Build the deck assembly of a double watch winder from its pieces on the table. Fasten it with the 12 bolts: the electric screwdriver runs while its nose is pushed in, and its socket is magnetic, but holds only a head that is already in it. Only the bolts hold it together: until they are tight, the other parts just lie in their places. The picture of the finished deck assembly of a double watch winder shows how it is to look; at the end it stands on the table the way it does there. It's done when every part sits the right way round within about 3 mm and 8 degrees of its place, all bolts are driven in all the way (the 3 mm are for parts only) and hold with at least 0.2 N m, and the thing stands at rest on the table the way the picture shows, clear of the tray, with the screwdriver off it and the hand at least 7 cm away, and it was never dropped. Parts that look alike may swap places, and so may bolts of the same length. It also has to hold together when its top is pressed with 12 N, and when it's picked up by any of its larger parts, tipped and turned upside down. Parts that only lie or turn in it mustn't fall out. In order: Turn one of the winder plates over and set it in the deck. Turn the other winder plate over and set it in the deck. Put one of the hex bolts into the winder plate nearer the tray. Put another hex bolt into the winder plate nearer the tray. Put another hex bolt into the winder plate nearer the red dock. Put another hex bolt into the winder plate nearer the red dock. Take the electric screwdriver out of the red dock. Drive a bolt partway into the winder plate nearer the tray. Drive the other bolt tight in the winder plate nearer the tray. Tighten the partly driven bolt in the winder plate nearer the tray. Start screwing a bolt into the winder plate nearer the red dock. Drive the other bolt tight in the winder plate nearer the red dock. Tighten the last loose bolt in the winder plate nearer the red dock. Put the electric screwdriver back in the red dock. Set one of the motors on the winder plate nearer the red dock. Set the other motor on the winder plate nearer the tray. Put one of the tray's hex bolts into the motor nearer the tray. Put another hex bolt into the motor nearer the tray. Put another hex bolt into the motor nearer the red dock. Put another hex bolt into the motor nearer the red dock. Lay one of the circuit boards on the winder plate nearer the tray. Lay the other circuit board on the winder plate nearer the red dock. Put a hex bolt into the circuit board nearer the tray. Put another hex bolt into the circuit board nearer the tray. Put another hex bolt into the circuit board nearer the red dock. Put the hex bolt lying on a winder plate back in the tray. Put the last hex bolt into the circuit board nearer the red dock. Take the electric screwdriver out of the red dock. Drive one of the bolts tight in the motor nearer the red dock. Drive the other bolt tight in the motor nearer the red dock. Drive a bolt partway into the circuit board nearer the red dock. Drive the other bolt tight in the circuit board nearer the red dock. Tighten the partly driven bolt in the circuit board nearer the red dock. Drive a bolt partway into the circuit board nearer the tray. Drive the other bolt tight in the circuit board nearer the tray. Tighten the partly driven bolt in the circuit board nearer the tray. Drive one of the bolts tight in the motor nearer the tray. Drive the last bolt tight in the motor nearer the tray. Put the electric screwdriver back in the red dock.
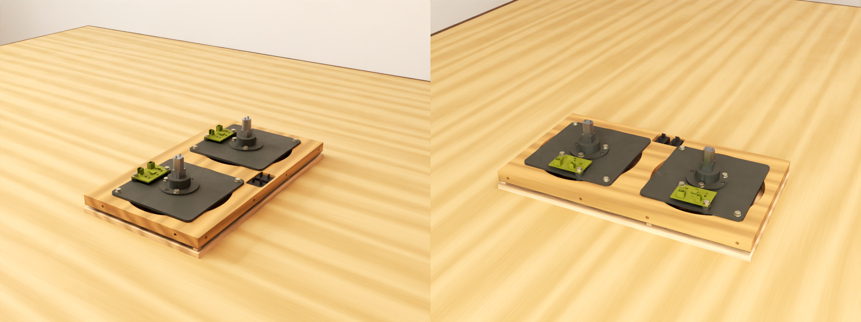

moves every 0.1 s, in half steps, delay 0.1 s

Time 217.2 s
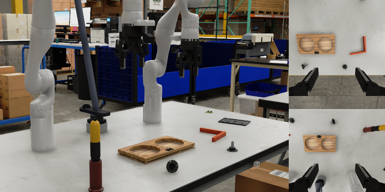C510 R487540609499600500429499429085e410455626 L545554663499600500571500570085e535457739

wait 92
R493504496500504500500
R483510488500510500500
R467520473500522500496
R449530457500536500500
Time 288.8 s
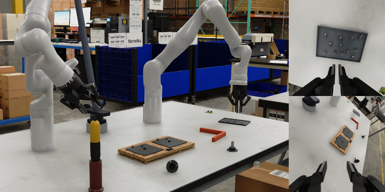C510 R451573590549572548587456477050e407460607 L628615773500600499404501528008e582483737

L503502489500440500500
L502504490500440500500
L503504492500442500500
L503504489500442500500e505520468
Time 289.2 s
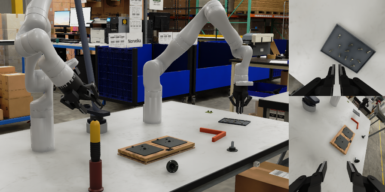C510 R451573590549572548587456477050e407460607 L628616771500600500401500484008e583486730

L502502490500442500500
L502504490500442500500
L502504490500442500500e505522470
L503504489500444500500
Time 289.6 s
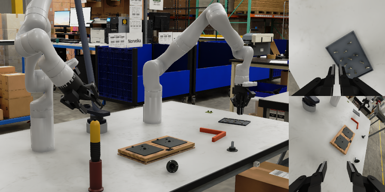C510 R451573590549572548587456477050e407460607 L629616768501600500418500443008e584491723

L503504492500444500500
L502504490500444500500
L502504490500444500500e504522472
L502504490500444500500
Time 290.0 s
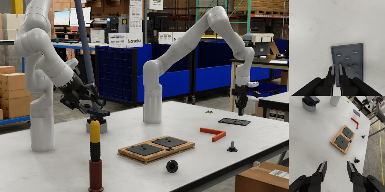C510 R451573590550572548587456477050e407460607 L629617766500600500448500414008e584495718

L503502492500444500500
L502504490500446500500e502522476
L503504492500446500500
L503506492500446500500
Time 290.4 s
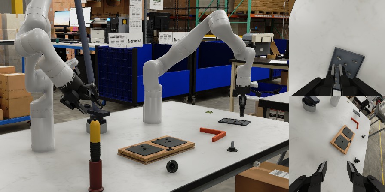C510 R451573590549572548587456477050e407460607 L630618764500600500488500401008e585500713

L505504490500448500500e501522477
L502504490500448500500
L502504490500446500500e502530473
L503506492500450500500
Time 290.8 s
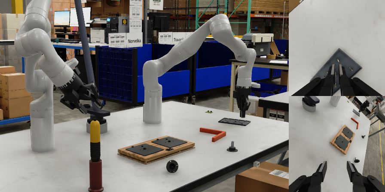C510 R451573590550572548587456477050e407460607 L631619762500600500528500404008e585505708

L503512494500456500500
L503510497500470500500
L500508497500488500500
L501504499
